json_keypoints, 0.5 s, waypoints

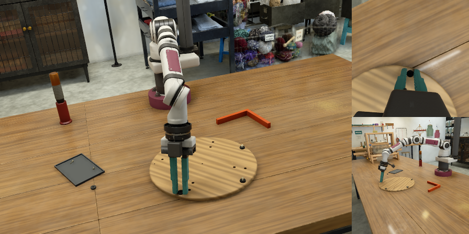R 607 -123 26, 23 -12 -97, -51 -86 -1, 15. Camera 1395 -280 634, -88 19 -45, 25 96 -10
{"arm": {"points": [579.2, -108.5, 142.0, 615.7, -107.8, 26.4, 597.8, -138.1, 25.9]}}

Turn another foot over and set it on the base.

{"arm": {"points": [579.3, -108.7, 142.1, 619.5, -101.3, 26.5, 594.0, -144.6, 25.8]}}
